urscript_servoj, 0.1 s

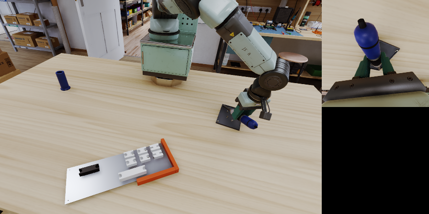R joints -21 74 46 81 -45 61 -126, 316 365 814, -27 -11 -96, 38 -93 0, 32. Camera 897 161 1247, -77 -16 -61, -23 97 3
servoj([-0.3692, 1.2991, 0.8090, 1.4151, -0.7779, 1.0567, -2.2015])
rq_move(167)

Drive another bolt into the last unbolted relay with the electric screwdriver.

servoj([-0.3311, 1.2706, 0.7873, 1.4764, -0.7714, 0.9939, -2.1145])
rq_move(254)
